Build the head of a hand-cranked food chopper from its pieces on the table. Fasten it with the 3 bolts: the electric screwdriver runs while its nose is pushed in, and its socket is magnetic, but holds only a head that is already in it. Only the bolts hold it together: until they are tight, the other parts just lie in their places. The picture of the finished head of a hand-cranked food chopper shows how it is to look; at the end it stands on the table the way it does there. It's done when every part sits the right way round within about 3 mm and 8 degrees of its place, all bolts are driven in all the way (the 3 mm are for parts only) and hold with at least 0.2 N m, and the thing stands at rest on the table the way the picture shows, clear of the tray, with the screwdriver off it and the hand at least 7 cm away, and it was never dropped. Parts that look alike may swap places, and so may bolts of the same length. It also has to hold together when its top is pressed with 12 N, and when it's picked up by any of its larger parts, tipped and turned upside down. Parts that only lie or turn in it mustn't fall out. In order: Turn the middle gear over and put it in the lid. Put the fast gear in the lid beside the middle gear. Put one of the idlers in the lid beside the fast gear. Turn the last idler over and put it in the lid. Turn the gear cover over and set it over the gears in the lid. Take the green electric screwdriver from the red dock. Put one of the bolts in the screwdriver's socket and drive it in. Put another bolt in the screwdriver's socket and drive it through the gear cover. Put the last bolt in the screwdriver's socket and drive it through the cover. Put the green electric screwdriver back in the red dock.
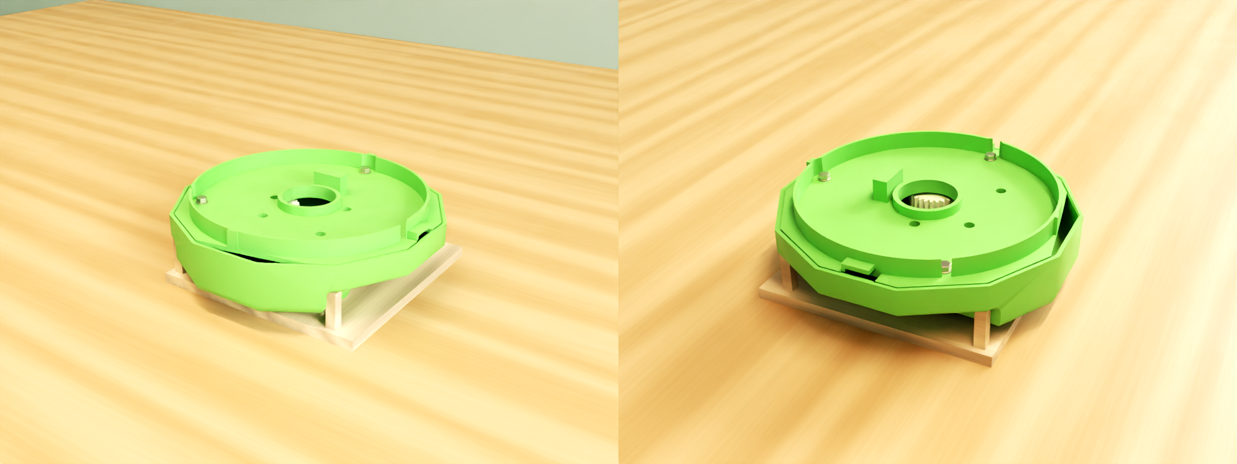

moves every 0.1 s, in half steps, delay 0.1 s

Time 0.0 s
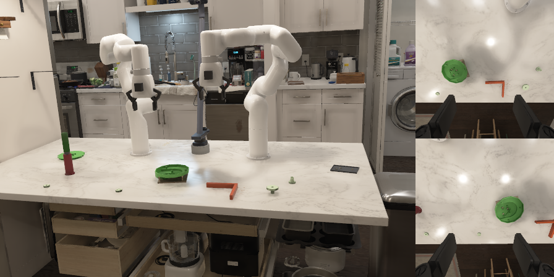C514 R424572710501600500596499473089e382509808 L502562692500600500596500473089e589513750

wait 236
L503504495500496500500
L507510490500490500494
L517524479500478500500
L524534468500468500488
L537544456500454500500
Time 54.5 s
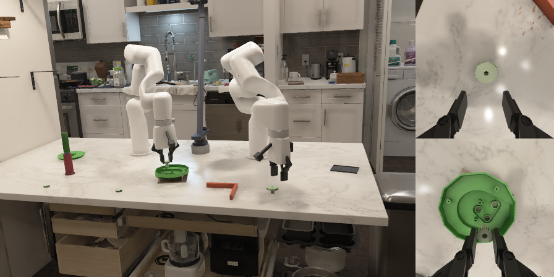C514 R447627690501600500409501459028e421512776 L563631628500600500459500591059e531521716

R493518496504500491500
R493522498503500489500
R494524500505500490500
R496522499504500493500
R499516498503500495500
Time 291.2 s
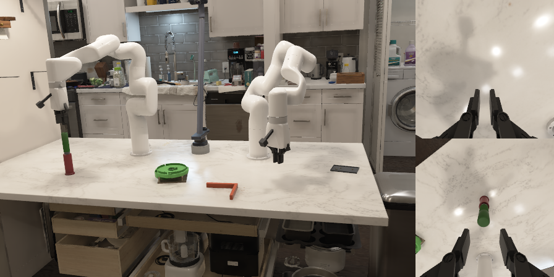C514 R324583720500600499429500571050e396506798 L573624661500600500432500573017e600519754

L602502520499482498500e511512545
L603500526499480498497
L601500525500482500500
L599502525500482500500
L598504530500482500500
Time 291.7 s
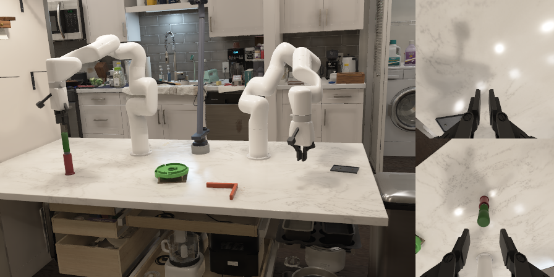C514 R324583720500600499429500571050e396506798 L599625667500600500421500561014e601521764

L595502533500482500500
L599502538500480500500e501510531
L597502541500480500500
L594502546502480499500
L593500548501482498500
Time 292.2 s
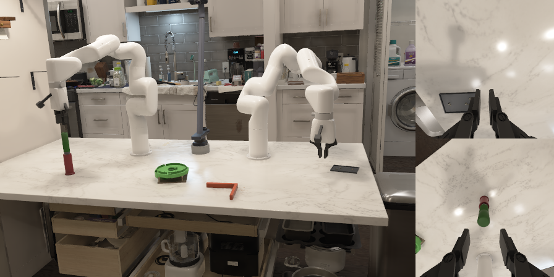C514 R324583720500600499429500571050e396506798 L624625677499600500412499547014e601523772

L592500550499482498500
L589500549500480500500e501512525
L585500548500480500500
L572502546500482500500
L562502542500484500500
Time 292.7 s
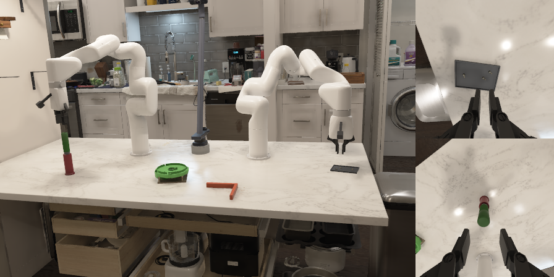C514 R324583720500600499429500571050e396506798 L648625691500600500405500530014e601526777

L545500533500488500500
L529500521
L515500510
L507502504502498499500
L502500501
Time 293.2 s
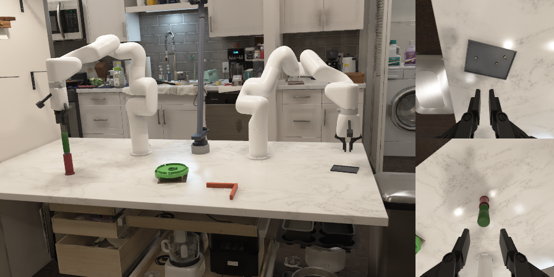C514 R324583720500600499429500570050e396506798 L653626695499600501403499525014e601526779

hold
hold
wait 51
R500502500500500500503
R500506500500500500503
R500514500500500500503
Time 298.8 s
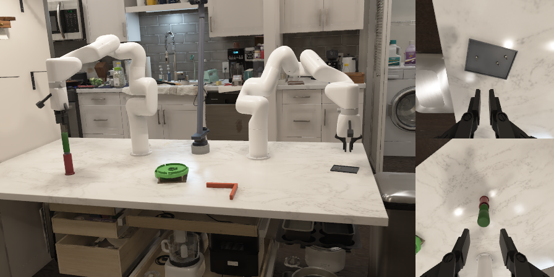C514 R324583720500600499429500571051e396506798 L653626695500600501403499525014e601526778

R502522499500500500497
R502530499500500500494
R501536498
R501540498500500500494
R502540499
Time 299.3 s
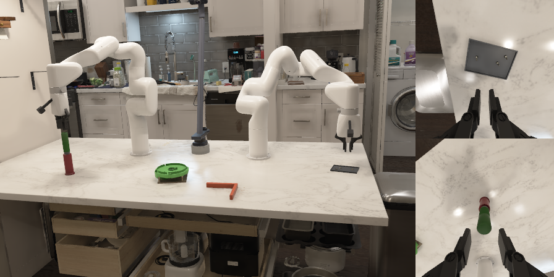C514 R324591720500600500429500571046e395506796 L653626695500600501403499525014e601526778

R500536500
R500536500
R502532499
R502524499
R502518499
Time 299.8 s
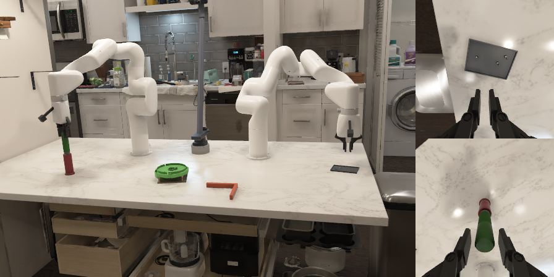C514 R324600720500600500429500571046e394506794 L653626695500600501403499525014e601526778

R500512500
R500508500
hold
hold
R500500500500500500474
hold
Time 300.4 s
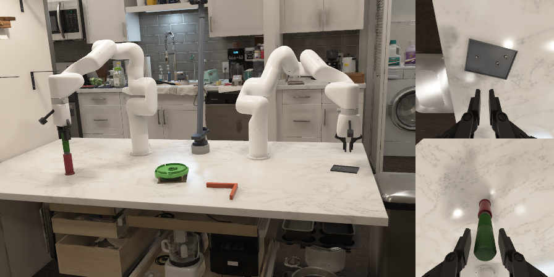C514 R324601720500600500429500571046e394506794 L653626695500600501403499525014e601526778

hold
hold
hold
hold
hold
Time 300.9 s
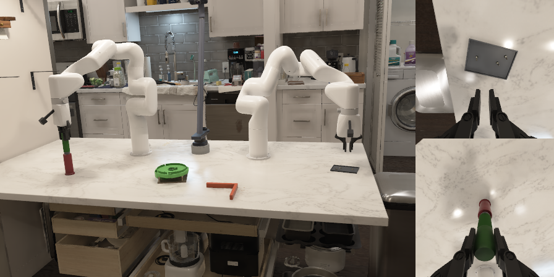C514 R324601720500600500429500571030e394506794 L653626695500600501403500525014e601526778

hold
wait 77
R500496500 L501502498
R500490500 L501506496500502500500
R500478500 L501512489498506501497
R500466500 L503522482498508501500
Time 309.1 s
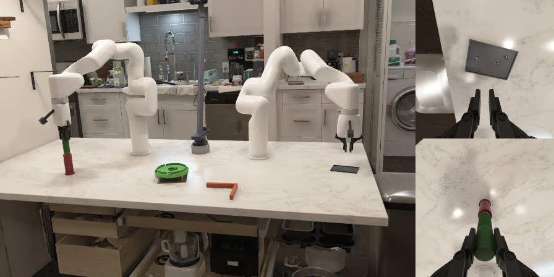C514 R324600720500600500429500571030e394506794 L653627693500600500404500527014e602527778

R498452499 L505530476500510500496
R499438498 L506536469502514499500
R499426498 L508534471499514498500
R500422500 L507532475499512498500
R504422499 L508524479499508498500
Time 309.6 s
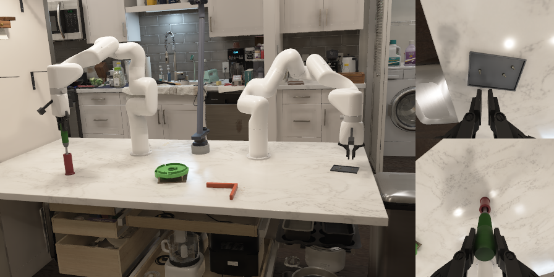C514 R324584720500600500429500570030e396506798 L655635687500600500407500537010e610532773

R513424494499498498500 L504516484500506500503
R527436486498492494500 L504510493500504500503
R538450479498488492500 L503502497500502500503
R552464472497484490500 L498502499500500500496
R565476467495480489500
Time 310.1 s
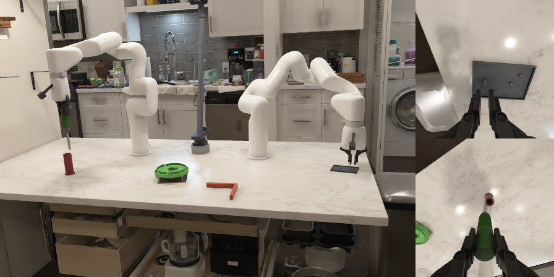C514 R330570717503600498425504566030e397506799 L656638684500600501408499540013e612533771

R578486461494476487500
R585496457494474487500
R594504452494472485500
R592506452492474486500
R590508453489474484500
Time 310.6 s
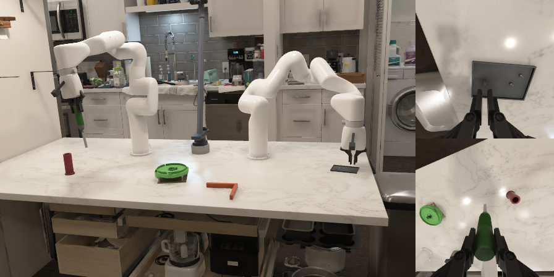C514 R354568704517598495412517545030e398506800 L656638685500600501408500540009e612533771

R590510457490474486500
R590510459490474486500
R594510456490474486500
R590508453488476487500
R591510455488476487500
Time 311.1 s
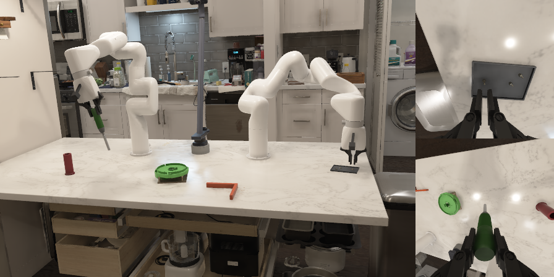C514 R378571693530595491408531522030e398506798 L656638685500600501408500540009e612533771

R592510457486476487500
R590506457483476486500
R590506453483474486500
R587508454484476488500
R587508454484478488500
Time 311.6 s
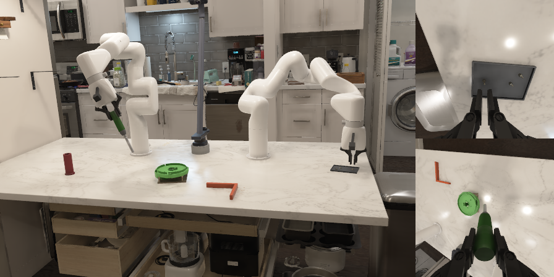C514 R401574682543590487410542497030e398506793 L656638685500600501408500540009e612533771

R583506455484478488500
R583508455484478488500
R583508457482480489500
R580508460483482490500
R567506466485484492500
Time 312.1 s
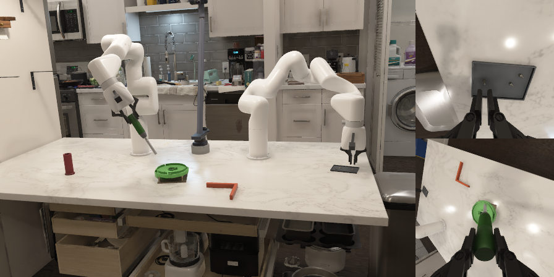C514 R421576672553584484416548476030e399507785 L656638685500600501408500540009e612533771

R545502475490488493500
R527500484493492496500
R516498491495496497500
hold
hold
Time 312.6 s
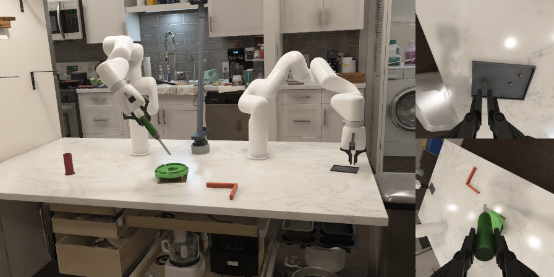C514 R430577667557580483420549465030e399508782 L656638685500600501408500540009e612533771

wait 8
R500500500
hold
hold
L500504500500496500500
L500510500500494500500
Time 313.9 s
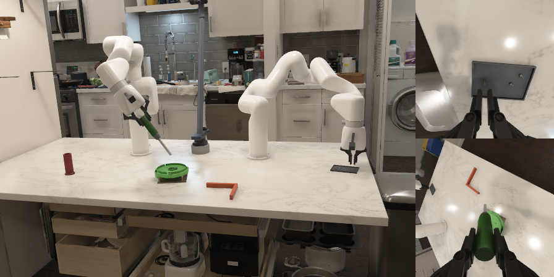C514 R430577667557580483420549466030e399508782 L656638685500600501408500539009e612533771

L500518500500492500500
L500520500500492500500
L500518500500492500500
L500514500
L500510500
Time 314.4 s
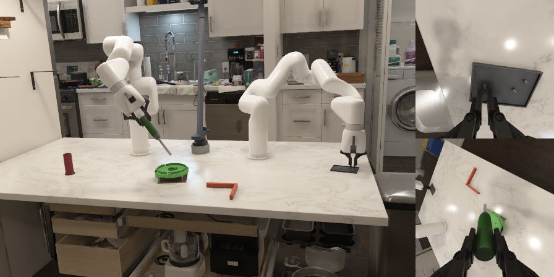C514 R430577667557580483420549466030e399508782 L656642685500600501406499533009e614535770

L500506500
hold
hold
hold
hold
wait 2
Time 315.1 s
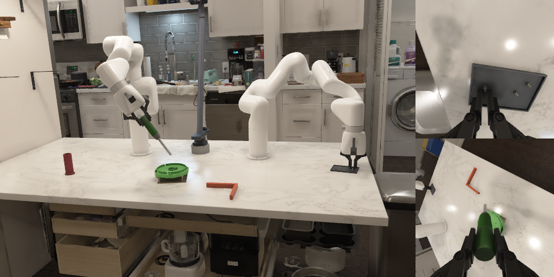C514 R430577667557580483420549466030e399508782 L656643685500600501406500533009e614535770

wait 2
L500502500
L500504500
L500504500
L502504499
L500500500
hold
